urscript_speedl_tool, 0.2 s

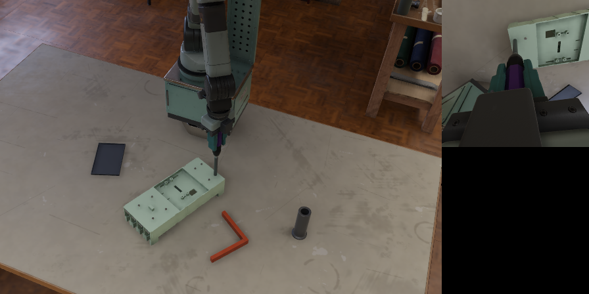R 33 1126 1112, 0 100 0, -71 0 -70, 27. Camera 1347, 3 72 70, 100 -4 0

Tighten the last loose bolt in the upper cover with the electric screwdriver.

speedl(in_tool([0.001, -0.002, 0.009, 0.00, 0.00, 0.00]), a=5)
rq_move(255)
